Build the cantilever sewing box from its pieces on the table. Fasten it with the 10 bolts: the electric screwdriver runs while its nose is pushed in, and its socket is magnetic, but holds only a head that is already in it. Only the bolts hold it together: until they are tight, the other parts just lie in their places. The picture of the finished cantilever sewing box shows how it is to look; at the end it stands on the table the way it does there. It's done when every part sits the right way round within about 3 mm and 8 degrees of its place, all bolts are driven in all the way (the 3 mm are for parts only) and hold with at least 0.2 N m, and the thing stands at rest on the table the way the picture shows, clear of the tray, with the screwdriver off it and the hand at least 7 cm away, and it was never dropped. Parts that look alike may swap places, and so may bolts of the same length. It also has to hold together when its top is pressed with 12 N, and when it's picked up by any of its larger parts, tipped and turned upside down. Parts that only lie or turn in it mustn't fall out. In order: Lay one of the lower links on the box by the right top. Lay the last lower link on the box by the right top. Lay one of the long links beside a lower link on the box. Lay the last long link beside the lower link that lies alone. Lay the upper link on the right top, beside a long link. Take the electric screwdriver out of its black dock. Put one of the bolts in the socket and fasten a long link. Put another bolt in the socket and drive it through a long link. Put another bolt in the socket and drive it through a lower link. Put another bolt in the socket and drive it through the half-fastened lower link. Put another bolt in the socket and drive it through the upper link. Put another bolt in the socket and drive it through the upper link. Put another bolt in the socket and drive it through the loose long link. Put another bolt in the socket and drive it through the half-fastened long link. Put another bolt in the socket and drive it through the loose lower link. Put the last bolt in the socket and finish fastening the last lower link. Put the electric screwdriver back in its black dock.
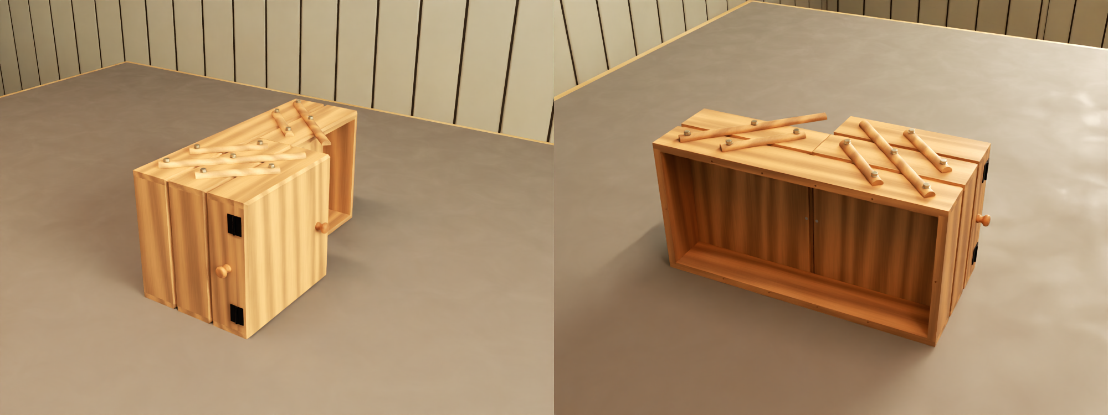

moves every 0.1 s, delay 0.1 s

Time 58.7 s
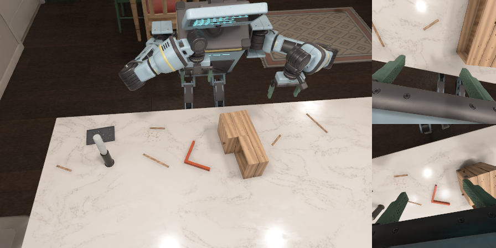C553 R506709472500600500600500508110e438690460 L604719458500600500400500492110e657698502

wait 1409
R500495500 L500495500
R500487501e500487502 L500487500e499488501
R500479501499500500500e499478504 L500478501499500500500e499478503
R500474501e498472505 L500473501e499472505
R500472501e498471506 L500472501e498470504
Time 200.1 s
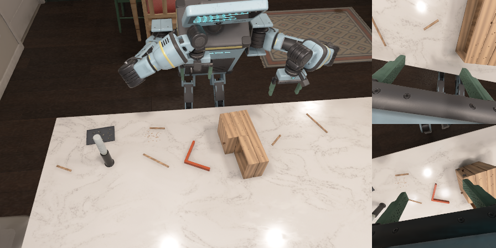C553 R506703473500600499600500508110e438684461 L604713458500600499400499492110e657693502

R500470500e498469507 L500470500e497469504
R500473500e498473507 L500473500e497472504
R500479500e499478506 L500479500e497478504
R500488499 L500488499
R500497498501500500500 L500497498501500500500
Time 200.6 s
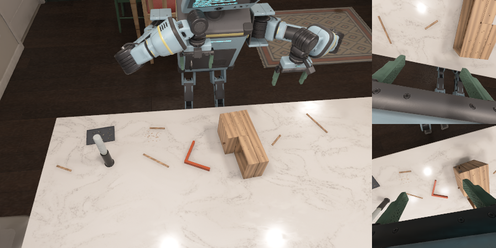C553 R506689473500600499600500508110e437669465 L604698458500600499400500492110e656678504

L500503499
hold
hold
hold
hold
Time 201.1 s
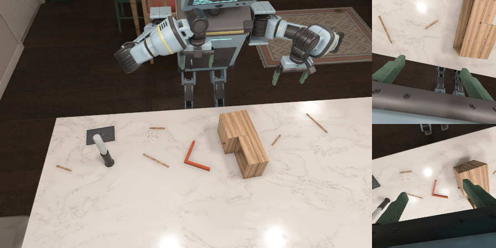C553 R506688472500600500600500508110e437669465 L604698458500600500400500492110e656678504

hold
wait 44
L500500500500500500496
R499502500500501500500 L501503500500498500500
R496505499500503500493e492498503 L501507499500495500484e503498504
R492512498500507500500e483495508 L502513498500489500500e504495507
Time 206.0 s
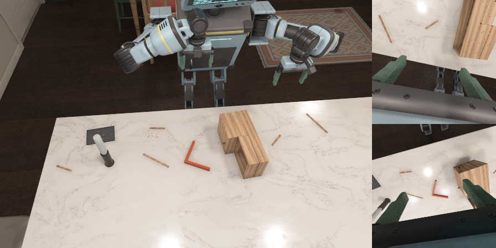C553 R505689472500600500600500507110e437669465 L604699458500600500401500490099e656678504

R487519498500511500490e474493512 L503519497500482500479e506495510
R481528497500516500500e466492518 L504528495500475500500
R476537495500521500490e464501518 L504538493500468500471e505508506
R473541494500524500500 L505542492500464500500
R471540494499524499491 L505538491499462500475
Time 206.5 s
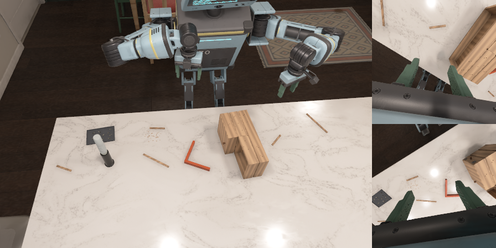C553 R496703470500600499597500478083e423667472 L606713455500600500415500447051e658679507

R468547495501525500500e466525518 L505546492500461500500
R469543494500525500490 L504542490499460500489e501514500
R471543494500525500500e472523520 L505544490500460500500
R473542493499524500490 L505541489499461500500e499509500
R472548495500525501500e478527521 L506549492501461500500
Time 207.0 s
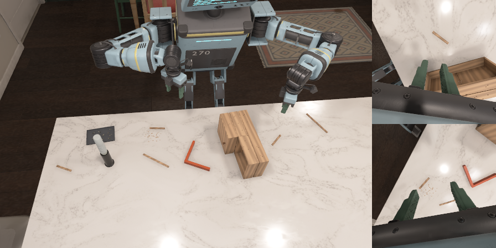C553 R479728467500600500577500436058e405678482 L609738450500600501473501404025e659686508

R471543493499525500491 L506541489498460500500
R470549496501525500500 L505549494500460500500
R471542495500525500490 L504544494500461500503
R471541496499525500500 L504542493500464500500
R471543497499524500493 L503539492500468499500
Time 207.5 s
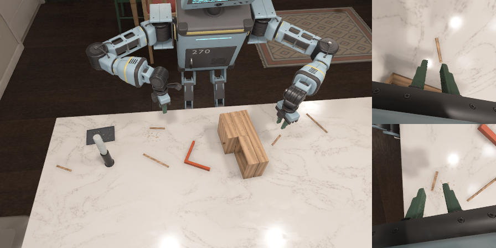C553 R463752464500600500538500408035e394691494 L612762445499600501546501411029e658695507

R473542497500522500500 L501532493499475499496
R474540496500521500496 L500525495499482500500
R480533496499517500500 L500516497500489500500
R486526497500512500500 L501510498500495500500
R491516498500507500500
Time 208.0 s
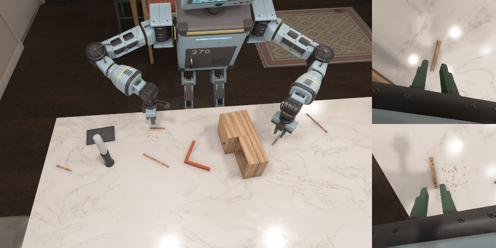C553 R450773462500600500501500400024e389697504 L612776442500600501574500433024e655702504

R495509499 L501501499
R499504500 L500500500
R500501500500500500500
hold
R500500500
hold
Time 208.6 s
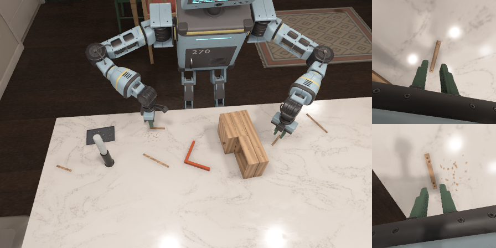C553 R448776461500600500497500400024e389698505 L612776442500600500574500433024e655703504

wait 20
L500501500
L500503501
L500509501
L501515499500500500497
L501517499500500500507e499504497
Re500497497 L501516500500500501497
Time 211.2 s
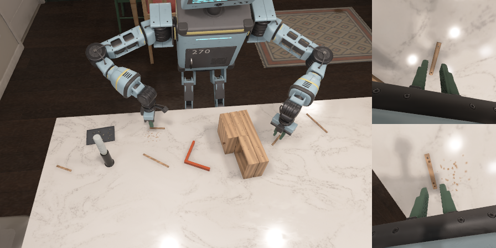C553 R448776461500600499497499400024e389698505 L612780442500600500574500433022e654704504

L500513500
L500510499499500500496
L500508499
L500505499
L500503500
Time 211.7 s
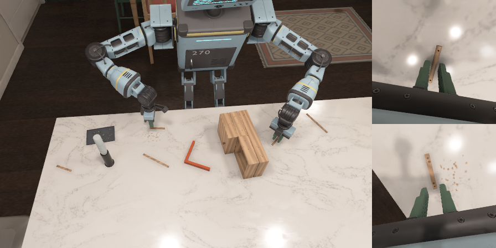C553 R448776461500600499497499400024e389697504 L613787442500600500574500433017e653706503

hold
hold
L500501500500500500491
hold
hold
hold
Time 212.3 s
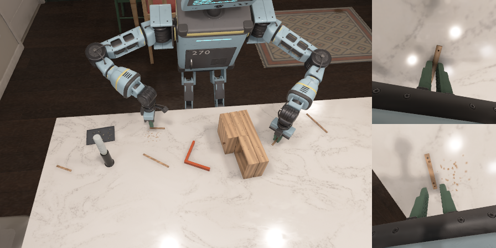C553 R448776461500600499497499400024e389697504 L613787442500600500574500433010e653707503

hold
L501502500500500500497
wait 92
L501500500
L500498499
L500494498
L500489498
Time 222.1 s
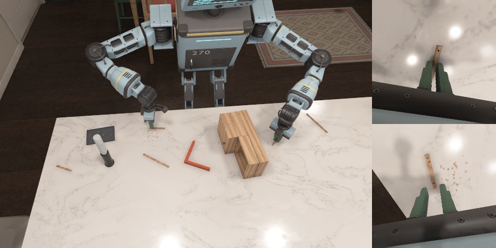C553 R448776461500600500497500400024e389697504 L613787442500600500574500433009e653706503

L500485499499500501500
L498481499497499504500
L496478496495499508500
L493477492492499512500
L488476490488498517500
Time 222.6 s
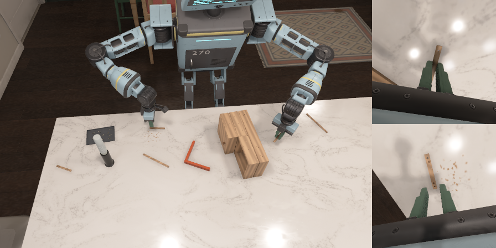C553 R448776461500600499497499400024e389697504 L611777440491599494575502434009e656703506

L485476488485498522500
L483475487483498525500
L482474486482498527500
L481473485481498528500
L482473485481498528500
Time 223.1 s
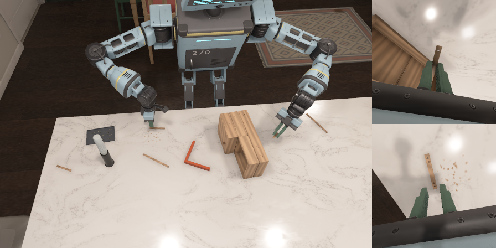C553 R448776461500600499497499400024e389697504 L603763433452581465574515434009e663703518

L482472486482498528500
L483471486482498528500
L485470486482498528500
L488471487483499527500
L489473489484499525500
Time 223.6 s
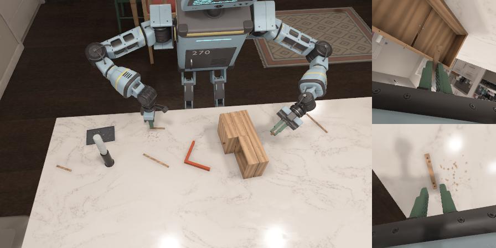C553 R448776461500600499497499400024e389697504 L594747425424532443565528429009e664712527

L491477492487499521500
L493483495490499516500
L495489497493500511500
L497495498496500506500
L499498499
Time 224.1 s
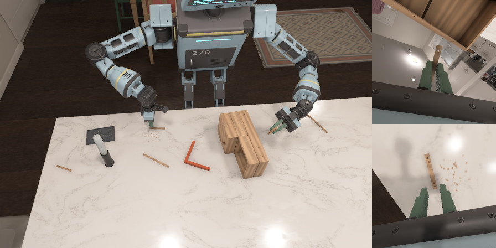C553 R448776461500600499497499400024e389697504 L591737422420498439557532424009e657730529

hold
L500500500500500501500
hold
hold
hold
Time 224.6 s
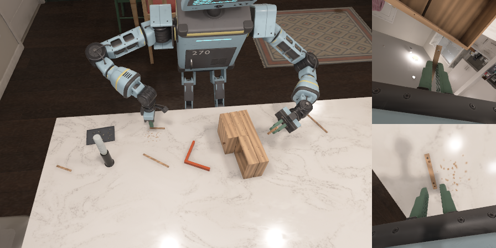C553 R448776461500600499497499400024e389697504 L591737422421496439556533424009e656732529

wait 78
L502500500
L505501501
L508500505
L509500508
L509500509500500497500
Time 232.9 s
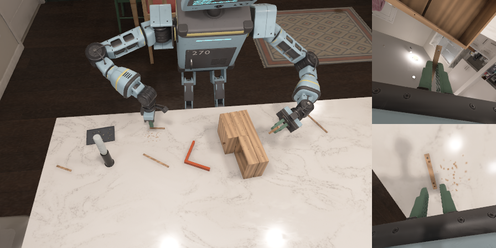C553 R448776461500600500497500400024e389697504 L593737423421496439556533424009e656732530

L508501508499500494500
L505502505498501488500
L498502501498502482500
L491500497497503476500
L487501494497504473500
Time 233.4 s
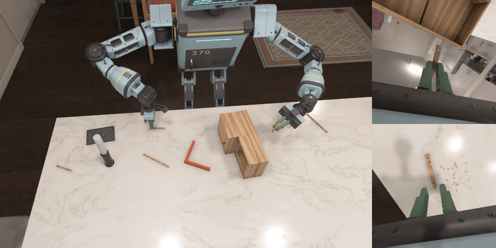C553 R448776461500600499497499400024e389697504 L595738426420512441560518422009e661724532

L486501492497505471500e505462475
L486501492497507471500
L486500491497509470500
L484502491498511469500
L484500491499513469500
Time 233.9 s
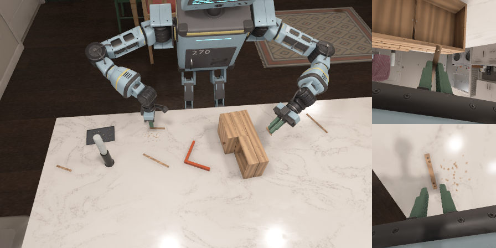C553 R448777461500600500497500400024e389697504 L586738421430550449549482415009e662707519

L485500492500514469500
L486499492501516470500
L487498492502518471500
L486498493504520472500
L485499494505520474500
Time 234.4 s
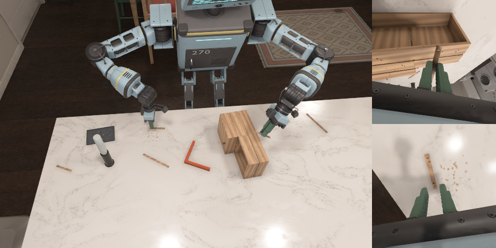C553 R448776461500600500497500400024e389697504 L578738417455584468505467406009e651698498

L485499494507521475500e458477462
L486498494508522476500
L487498495509521479500
L489500496508518482500
L493503496507514487500
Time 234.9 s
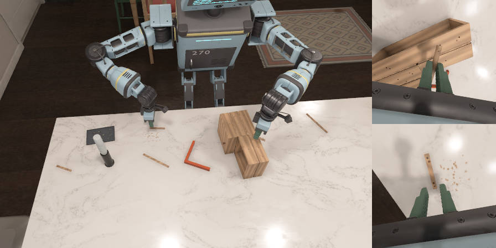C553 R448776461500600499497499400024e389697504 L571737414488599493457488410009e628687479

L495503497505509491500
L498504498503505495500
L499504499
hold
hold
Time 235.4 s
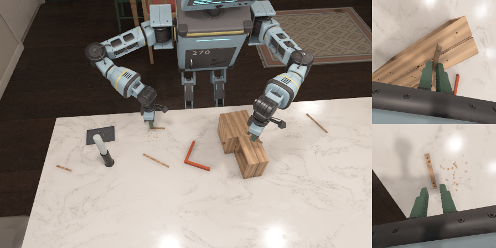C553 R448776461500600499497499400024e389697504 L569739413499600500445500416009e617686473

hold
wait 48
R500502500 L500501500
R500504501 L500503500
R500508501 L501507500
R499513501500501500503 L501510500
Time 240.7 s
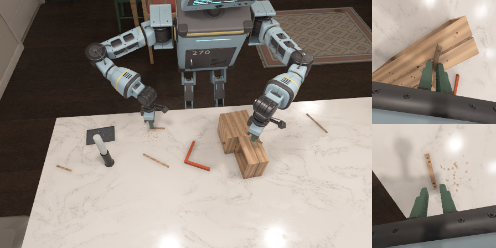C553 R448777462500600500497500400024e389698504 L569740413499600500446500416009e617686474

R499516500 L500512500
R499515500500500500491 L500513500
R500513501 L500512500500501500500
R500512501500500500491 L500509500
R500509500 L500507500
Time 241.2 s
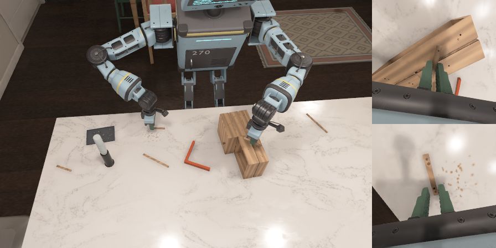C553 R448785462500600500497500400018e390700503 L569746413499600500445500416009e617689474

R500505499 L500506500
R500502499 L500505499
R499502500499500500491 L500504499
L499504499
L499503500
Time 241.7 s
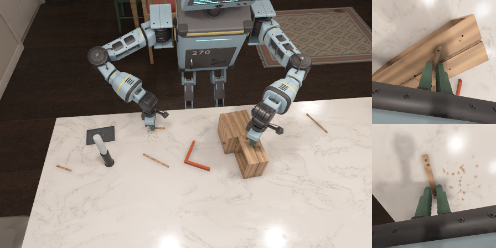C553 R448787462500600499497499400010e390701503 L569749413499600500445500417009e617691473

L499503500
R500502500500500500497 L500503499
L501502499
hold
hold
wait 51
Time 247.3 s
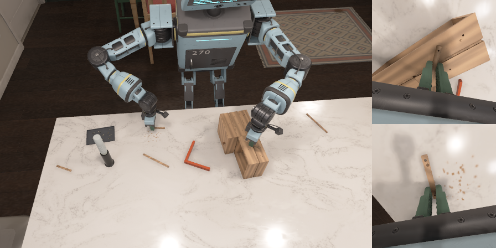C553 R448787462500600499497499400010e390701503 L569750413499600500445500417009e616691473

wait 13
R500501500
L500500499500500500513
R500500500
L500500500
hold
hold
R500499500 L500499500
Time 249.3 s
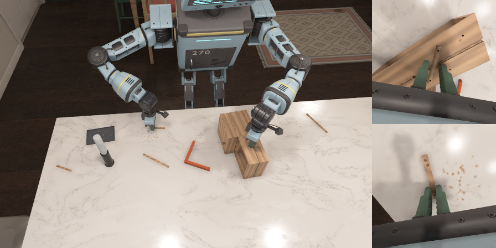C553 R448787462500600499497499400010e390701503 L569750413499600500445500417022e616691473

R499497500 L500497500
R499494500 L500493500
R500490500 L500489500
R502485499500499499500 L499486502500500502500
R505481499500498497500 L497484505500501506500
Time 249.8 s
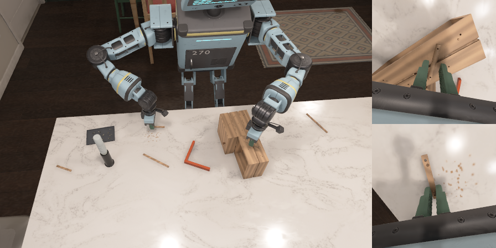C553 R448784462500600499497499400010e390700504 L569746413499600500445499417022e617690473

R512478498500496493500 L494484510499502511500
R520476497500493489500 L491485515498502517500
R531472494500490484500 L488486521498502523500
R540471492499488480500 L487485525497503528500
R544471491498486477500e502495495 L486484528496504531500
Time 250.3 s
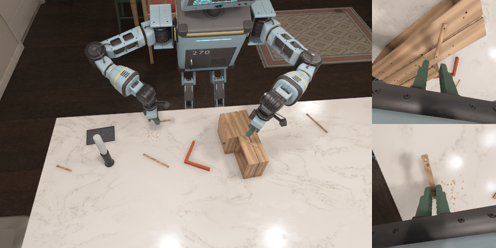C553 R459770460521598500509498400010e388697505 L564738420469595497445480419022e629691479

R545471492497485475500 L486484529496504532500
R545471492495486474500 L485484530495503532500
R547473492494486474500 L485485531495503532504
R547471491492487474500 L486483530495503532500
R548469492491488473500 L487482529494503533497e519530534
